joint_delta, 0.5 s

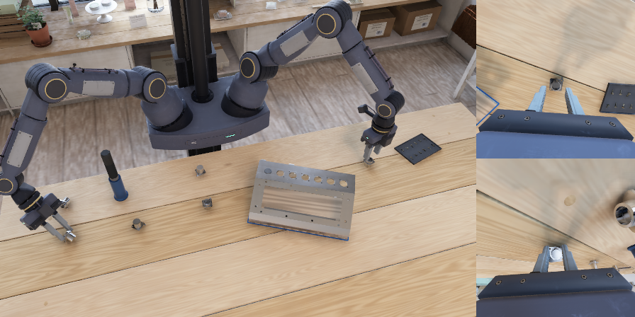R joints 53 44 -8 74 39 62 -128, 433 -538 19, 45 46 -77, -72 69 0, 24. L joints 25 32 -17 86 -8 51 -19, 419 508 66, -1 0 -100, -27 96 0, 38. Torso joints 455. Base. Camera 1206 -183 1092, -64 17 -75, 26 96 -1

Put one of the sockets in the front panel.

R437409479560458509595476 B500500500
